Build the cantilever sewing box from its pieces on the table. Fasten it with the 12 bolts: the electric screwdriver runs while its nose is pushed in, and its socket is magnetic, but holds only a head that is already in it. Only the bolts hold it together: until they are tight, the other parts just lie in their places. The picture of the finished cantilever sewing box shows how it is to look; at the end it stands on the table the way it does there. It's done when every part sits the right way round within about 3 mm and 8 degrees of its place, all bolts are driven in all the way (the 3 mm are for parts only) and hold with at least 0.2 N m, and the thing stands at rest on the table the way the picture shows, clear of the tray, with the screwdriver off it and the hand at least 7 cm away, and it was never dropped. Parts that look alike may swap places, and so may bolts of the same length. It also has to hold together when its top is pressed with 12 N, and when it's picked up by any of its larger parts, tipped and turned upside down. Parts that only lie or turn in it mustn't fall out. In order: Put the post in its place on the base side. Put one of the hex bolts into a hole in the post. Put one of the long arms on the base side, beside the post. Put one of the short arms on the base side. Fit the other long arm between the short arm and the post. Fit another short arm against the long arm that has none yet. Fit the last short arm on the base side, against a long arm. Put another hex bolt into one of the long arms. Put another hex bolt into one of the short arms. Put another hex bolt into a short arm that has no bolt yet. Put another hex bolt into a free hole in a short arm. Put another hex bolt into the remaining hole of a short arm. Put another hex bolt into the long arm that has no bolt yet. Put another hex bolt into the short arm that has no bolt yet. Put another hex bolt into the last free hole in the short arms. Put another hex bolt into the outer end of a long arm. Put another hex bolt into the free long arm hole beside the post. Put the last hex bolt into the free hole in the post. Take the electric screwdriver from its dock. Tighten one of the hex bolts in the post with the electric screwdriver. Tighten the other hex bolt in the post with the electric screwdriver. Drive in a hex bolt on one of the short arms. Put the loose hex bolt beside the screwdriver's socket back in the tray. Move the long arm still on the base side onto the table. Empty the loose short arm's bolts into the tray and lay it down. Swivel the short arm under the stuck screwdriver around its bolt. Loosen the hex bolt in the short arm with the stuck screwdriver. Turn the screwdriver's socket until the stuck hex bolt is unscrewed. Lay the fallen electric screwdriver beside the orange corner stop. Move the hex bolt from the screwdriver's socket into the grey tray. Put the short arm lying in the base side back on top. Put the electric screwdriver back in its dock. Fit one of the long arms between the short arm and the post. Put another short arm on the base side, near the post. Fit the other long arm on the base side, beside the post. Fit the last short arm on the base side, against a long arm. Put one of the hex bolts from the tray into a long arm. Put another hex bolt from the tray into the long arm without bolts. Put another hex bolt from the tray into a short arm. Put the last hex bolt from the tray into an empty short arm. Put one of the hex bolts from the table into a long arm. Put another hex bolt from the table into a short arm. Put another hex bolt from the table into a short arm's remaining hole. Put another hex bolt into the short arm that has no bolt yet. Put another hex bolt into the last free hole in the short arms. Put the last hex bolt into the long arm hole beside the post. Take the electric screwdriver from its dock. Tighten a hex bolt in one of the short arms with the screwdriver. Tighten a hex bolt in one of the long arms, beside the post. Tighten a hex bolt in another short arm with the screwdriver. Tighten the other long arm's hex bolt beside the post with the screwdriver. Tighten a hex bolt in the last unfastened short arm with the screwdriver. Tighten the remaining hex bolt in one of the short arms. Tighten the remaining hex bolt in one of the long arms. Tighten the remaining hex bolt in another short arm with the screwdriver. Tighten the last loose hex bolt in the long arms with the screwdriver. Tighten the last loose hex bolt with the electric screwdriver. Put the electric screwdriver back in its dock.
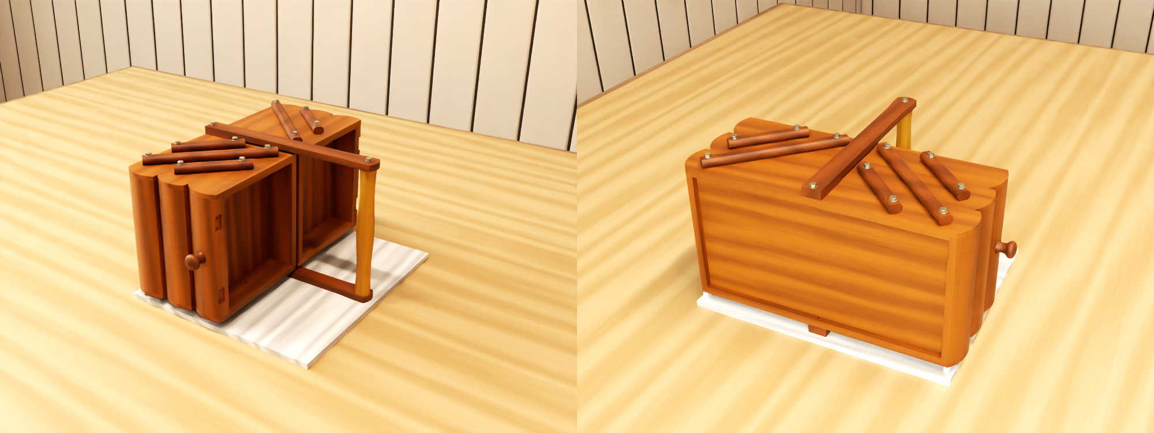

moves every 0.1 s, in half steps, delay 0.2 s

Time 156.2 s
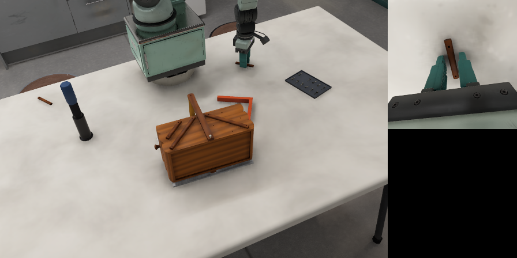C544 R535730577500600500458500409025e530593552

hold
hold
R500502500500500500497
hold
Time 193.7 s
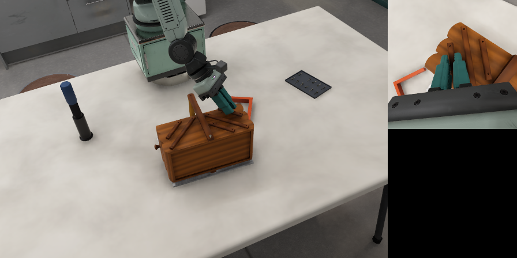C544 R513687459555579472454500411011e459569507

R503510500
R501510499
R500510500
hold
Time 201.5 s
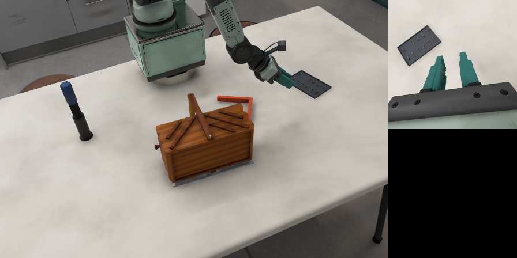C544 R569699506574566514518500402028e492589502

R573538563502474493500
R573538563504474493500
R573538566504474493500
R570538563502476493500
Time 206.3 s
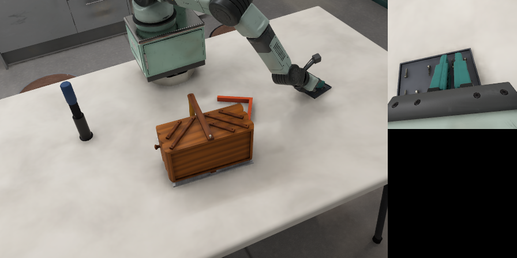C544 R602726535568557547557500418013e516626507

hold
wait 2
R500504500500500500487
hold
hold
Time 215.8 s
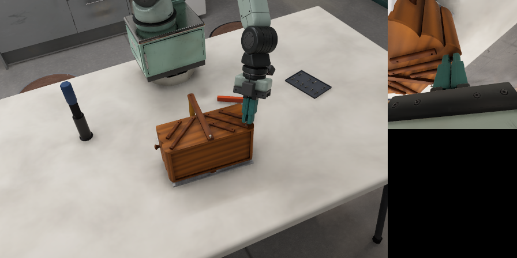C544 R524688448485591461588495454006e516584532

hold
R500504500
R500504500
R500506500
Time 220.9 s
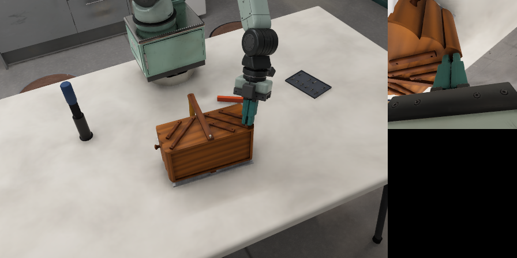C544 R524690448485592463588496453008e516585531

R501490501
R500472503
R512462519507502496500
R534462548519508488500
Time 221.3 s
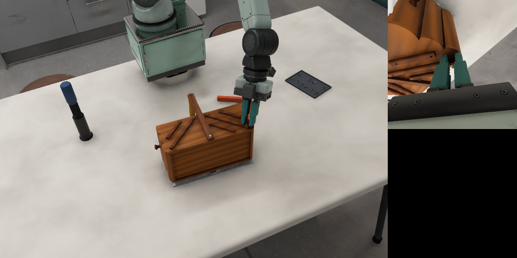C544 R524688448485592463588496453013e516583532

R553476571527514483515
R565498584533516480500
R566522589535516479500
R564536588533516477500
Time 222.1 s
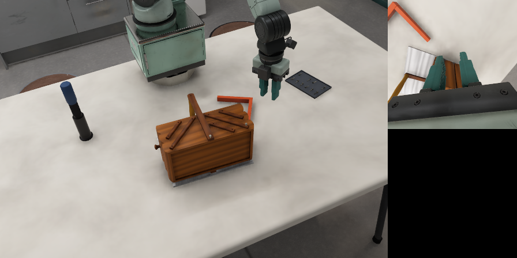C544 R547689479507600503577497436028e510578530

R567542580529516473500
R567542580528514471500
R567542583528514471500
R565540581525516471500
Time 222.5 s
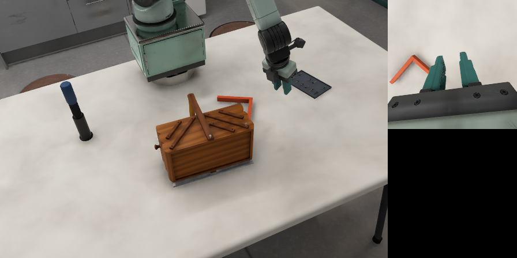C544 R561699497527593523568498426028e509583523

R565540581524516470500e489548447
R567542580524514470500
R565542579522514468500
R560536573521516470500
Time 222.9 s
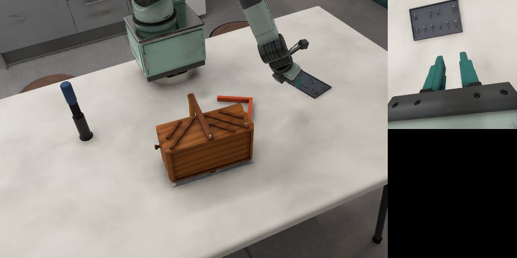C544 R576708516549579535559499419028e508594511

R552534564518514472500e481596439
R541534549514510476500
R527532529508506485500
R511530512
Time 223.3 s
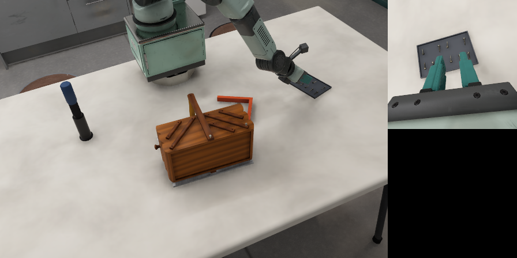C544 R588715531568562540550500414028e505613499

R501522501501500499500
hold
hold
hold
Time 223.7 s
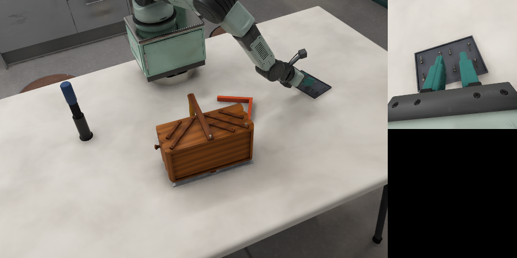C544 R590721533571557540549501413028e506619498

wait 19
R500502500500500500485
R501510501
R500518503
R500518500
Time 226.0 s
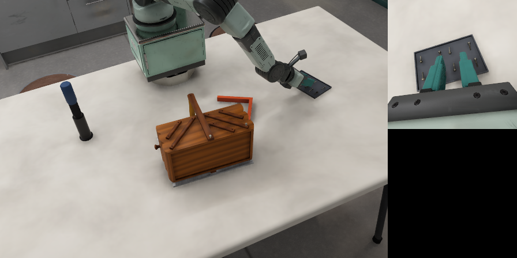C544 R590722533571557540549501413028e506620498

R500516500
R500514500
R500512500
R500508500
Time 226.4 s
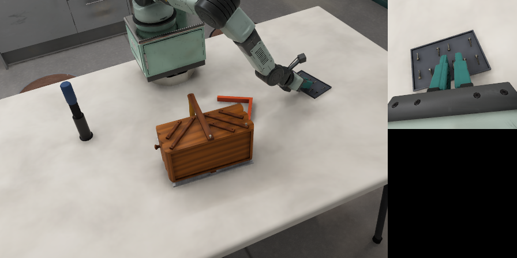C544 R590726533571557541549501413013e507623498

R500506500
hold
hold
hold
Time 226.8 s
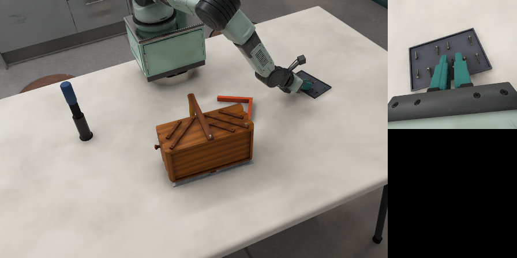C544 R590726533572557541549500413013e507624498

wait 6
R499504501500500500487
hold
hold
R499504499500500503500
hold
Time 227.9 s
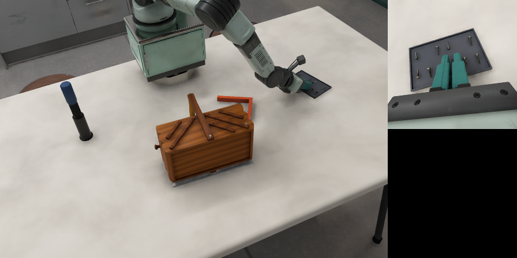C544 R590726534572556541549500413006e507624498

hold
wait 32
R497490500
R493472496498500504500
R478458477493494512500
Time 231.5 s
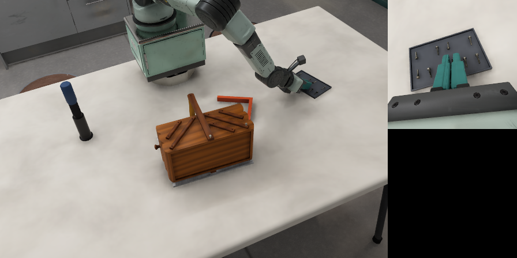C544 R590726533571557541549501413006e506623498

R456458456487488521500
R441456443482486528500
R433456437481484532500
R432456433478484532500
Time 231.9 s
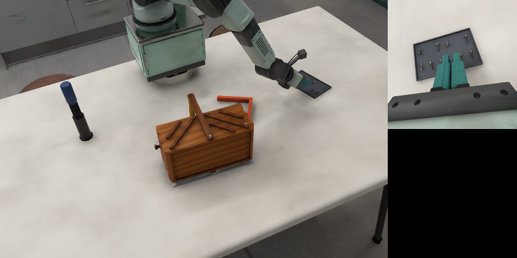C544 R583718527562567540554500416006e505605503

R433456431478484532500
R432454430475484532500
R432454430475484532500
R430452428474484530500
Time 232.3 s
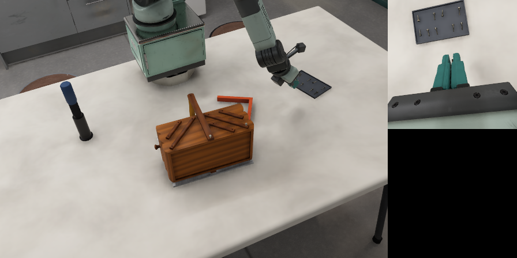C544 R569708512541585533563500423006e509587518

R432452427475484529500
R433452428474484527500
R433452428471484527500
R432452427471484527500
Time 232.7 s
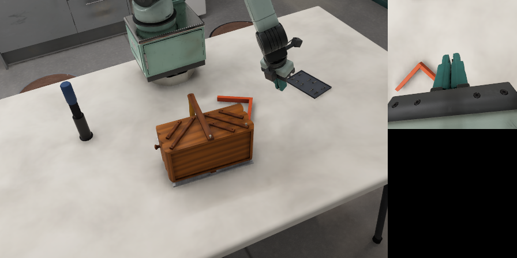C544 R554697496518597518572500431006e510579528

R430450425469484526500
R430450423468484524500
R433454423467484526500
R433462423468484524500
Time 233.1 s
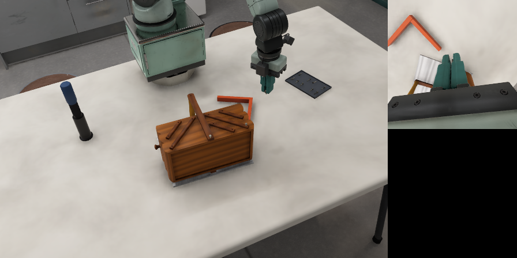C544 R539686480499600497580499440006e509574536

R435474427468484522500
R443492436471486519500
R458508449475488515500
R476518471486492508500
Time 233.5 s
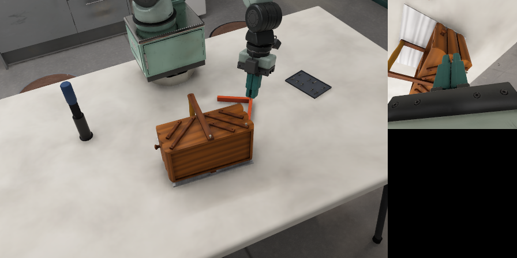C544 R525679463485595472587499450006e511574539

R490522490
R499516499499500501500
hold
hold
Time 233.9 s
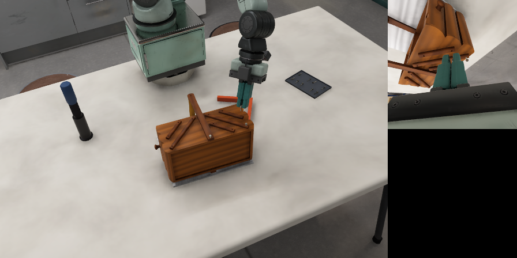C544 R521683458482591463589499454006e514577539

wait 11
R500504500
R499510501
R499512501497500500500
R500510500
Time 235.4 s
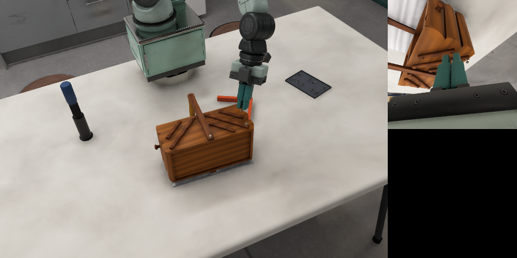C544 R521684458481591463589500454006e515577539

R501508499
R500508500
R500508500
R500506500
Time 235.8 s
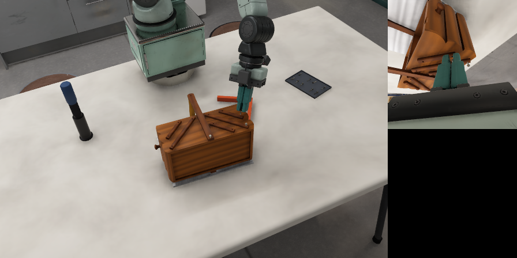C544 R521686458481591462589499454006e516579539

R500504500
R500504500
R500504500
R501504501
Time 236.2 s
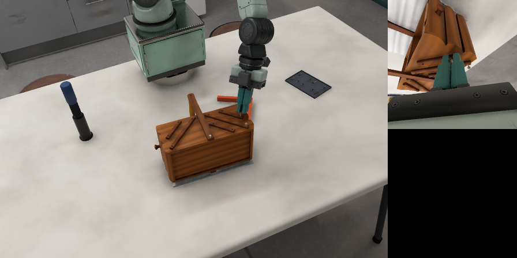C544 R521687458481591462589499454006e516579539

R500506500
R500500500
hold
hold
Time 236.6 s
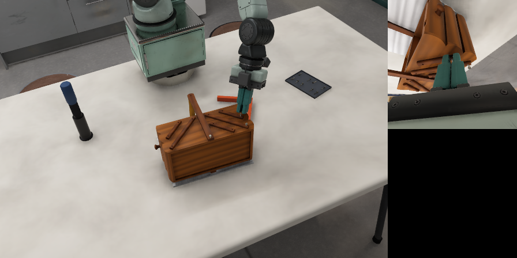C544 R521687458481590462589499454006e516579539

hold
hold
hold
hold
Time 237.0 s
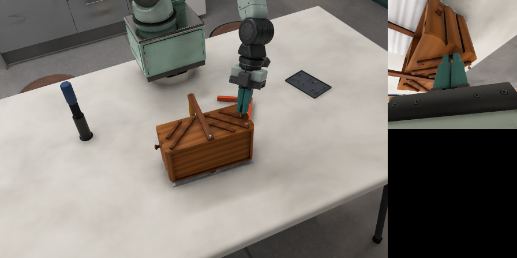C544 R521687458481591462589499454006e516579539

hold
hold
hold
hold
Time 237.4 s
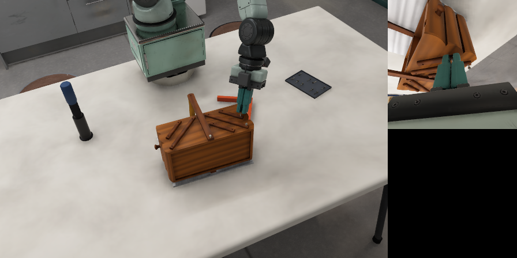C544 R521687458481591462589499454006e516579539

hold
hold
hold
hold
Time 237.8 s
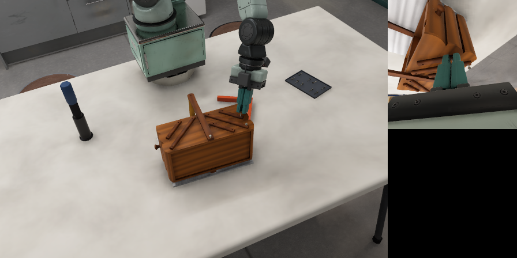C544 R521687458481591462589499454006e516579539

R501502499
hold
hold
R501500501
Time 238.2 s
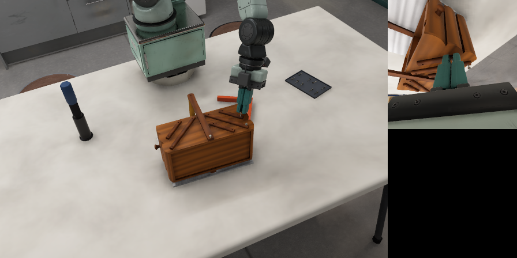C544 R521687458481591462589499454006e516579538

R501502501
R500504500
hold
R500502500
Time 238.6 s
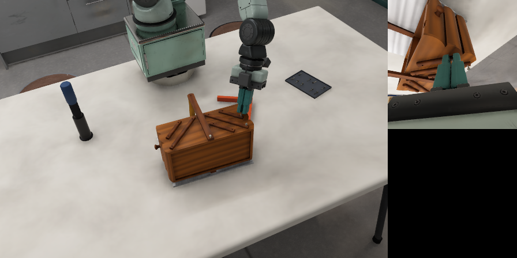C544 R521688458481591462589499454006e516580538

R500504500
R499504501
R497502500
R497502500
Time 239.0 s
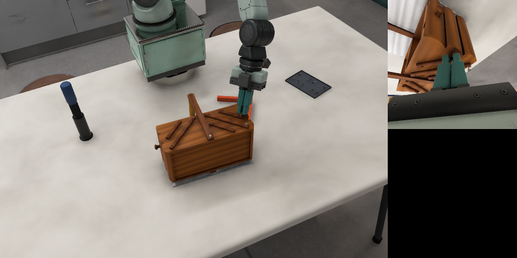C544 R521689458481591462589499454006e517580538

R499504501
R499506501
hold
R500504500
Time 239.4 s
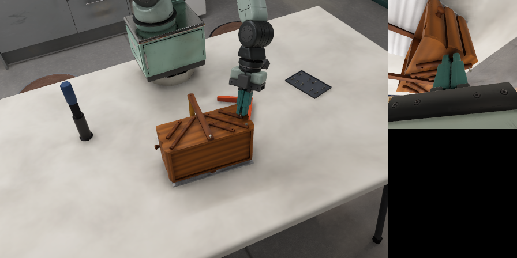C544 R521689458481591462589499454006e517580538

R500506500
hold
R500500500
hold
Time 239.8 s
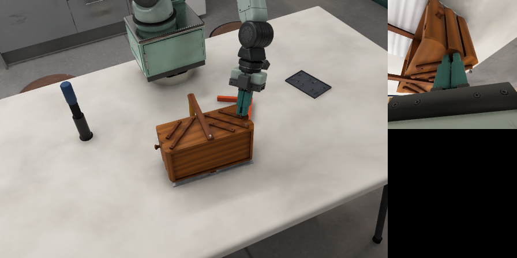C544 R521690458481590462589499454006e517581538

hold
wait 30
R500500500500500500515
R500500500500500500507
hold
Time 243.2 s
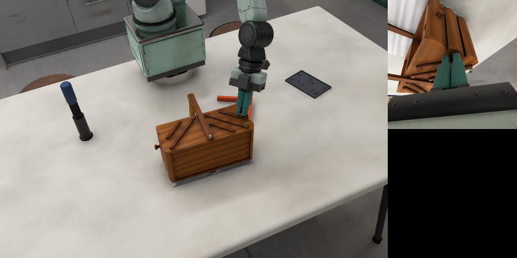C544 R521690458481591462589499454006e517580538

hold
hold
hold
R500498500
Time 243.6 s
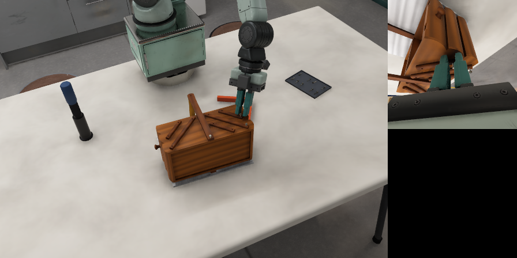C544 R521690458481591462589499454013e517580538

R500484500
R503468506501500499500
R522462532512504492500
R540466564523508487515
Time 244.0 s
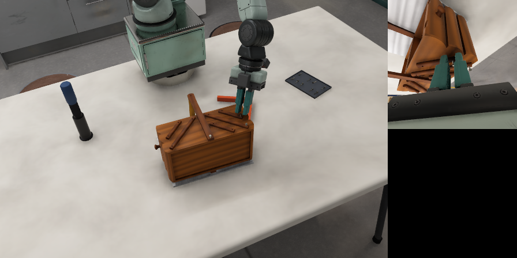C544 R521686459482591462589499454013e515578539

R552486582533510483500
R558510591536510480500
R561528591536510477500
R561536588535510479500
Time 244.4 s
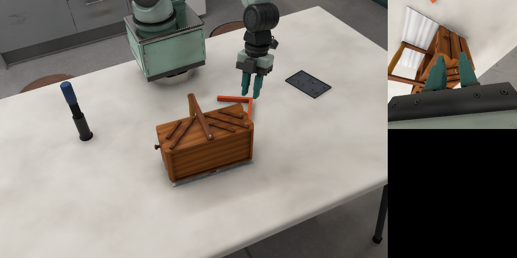C544 R531683475492598484585499447028e509571539

R561542588535510479500
R561546588533512477500
R559544587532512476500
R561544586532510473500
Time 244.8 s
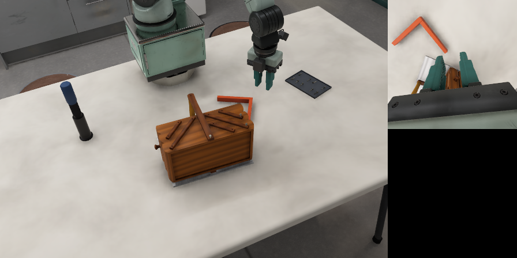C544 R544692495507599509580500440028e507573533

R561544586532510473500
R561542586531510474500
R559542587531510474500
R558540585529510473500
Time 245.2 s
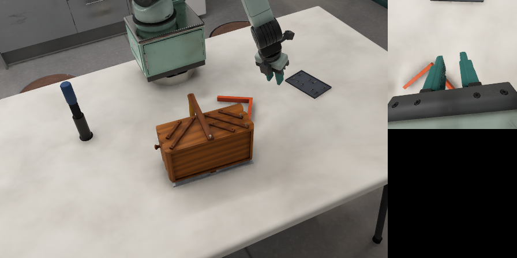C544 R557701514527591531576500434028e506579523

R558540585529510473500
R559542584529510470500e486586420
R557538578526510473500
R554538578525510474500
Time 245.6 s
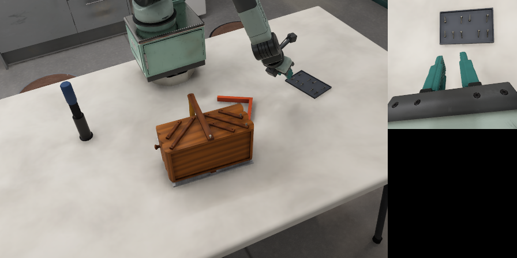C544 R570710532546575547571500429028e505594508

R543534561521510478500
R530534541516508482500
R518532525509504489500
R505526509
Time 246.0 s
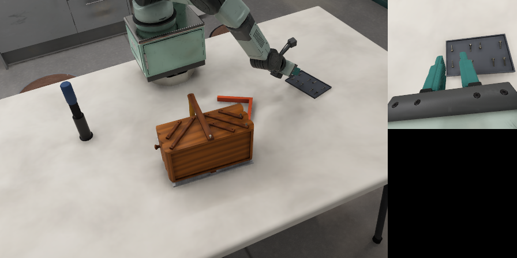C544 R579717546560559554566501425028e501616496

R500516500
hold
R499502501
hold
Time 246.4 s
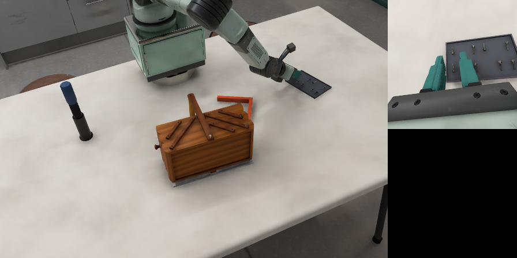C544 R580721547562557554566500425028e501621494

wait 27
R500502500500500500482
R499510501
R497518503
R499518499
